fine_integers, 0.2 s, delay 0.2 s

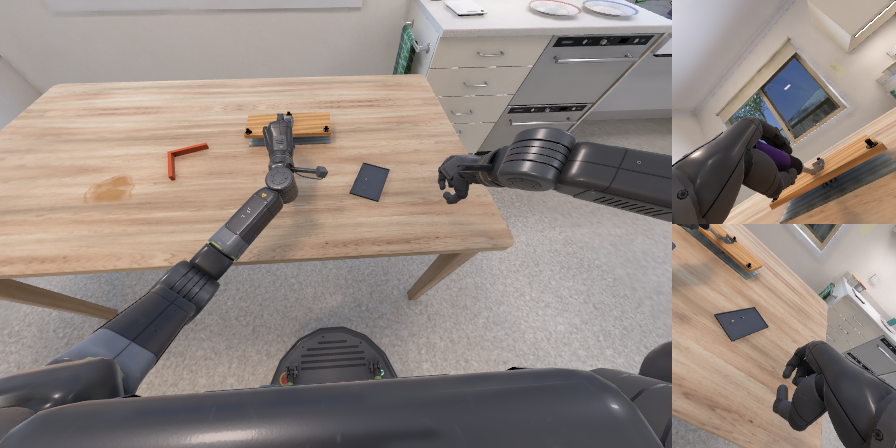R 441 -286 143, 0 0 -100, 100 0 0, 2, tips 18 34 107, 18 60 108, 7 43 74, -10 40 66, -21 39 60. L 712 105 130, 86 8 -51, -51 -3 -86, 22, tips 16 -27 124, 23 -62 125, 6 -66 125, -10 -43 56, -22 -42 50. Base. Head -3 53. Camera 106 -6 561, 53 -3 -84, -6 -100 0
44093,-28627,14269,-22135,-22219,-16,249,1760,3410,10657,1849,5999,10778,658,4318,7372,-967,4000,6607,-2124,3911,5954,71242,10549,12971,-16332,15162,-8467,2182,1553,-2692,12352,2291,-6174,12460,597,-6575,12460,-1017,-4297,5569,-2189,-4194,5035,0,0,0,-590,9224

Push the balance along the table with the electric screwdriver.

44098,-28627,14262,-22130,-22212,-5,275,1762,3375,10633,1783,6056,10826,656,4332,7311,-970,4000,6619,-2109,3919,6004,72337,10589,13003,-16304,15142,-8538,721,1649,-5073,11467,2225,-5751,12340,646,-5667,12124,-1023,-4277,5571,-2150,-4198,5034,-2,-2,0,-592,9224
